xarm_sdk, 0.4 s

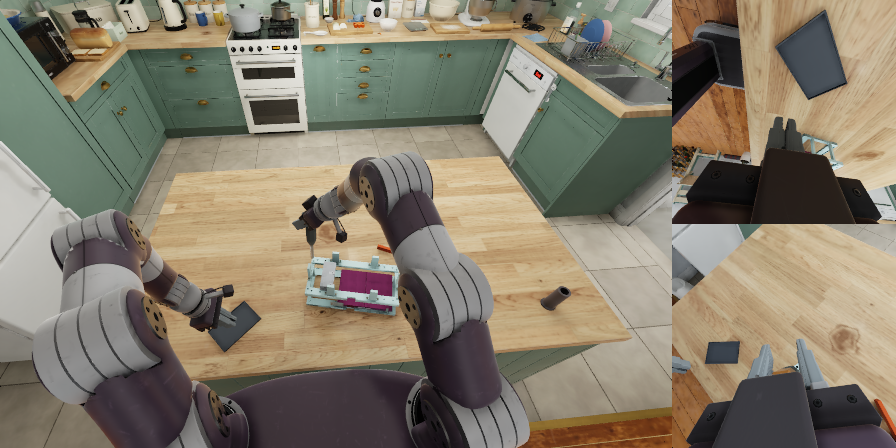R 595 46 308, 40 52 -75, 78 -62 -2, 35. L 363 270 154, 0 -34 -94, 100 0 0, 6. Base. Camera 21 -4 962, 64 -6 -76, -9 -100 0
right.set_servo_cartesian([594.9, 46.5, 307.5, -178.7, -41.2, 50.5])
right.set_gripper_position(321)
left.set_servo_cartesian([363.2, 269.5, 153.6, 179.7, 19.6, 89.9])
left.set_gripper_position(50)
base.move(0.0, 0.0, 0.0)

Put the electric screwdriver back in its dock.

right.set_servo_cartesian([626.1, -21.0, 347.6, -174.6, -47.9, 36.0])
right.set_gripper_position(230)
left.set_servo_cartesian([363.5, 268.9, 153.4, 179.7, 19.6, 89.9])
left.set_gripper_position(70)
base.move(-0.1, 0.1, 0.0)
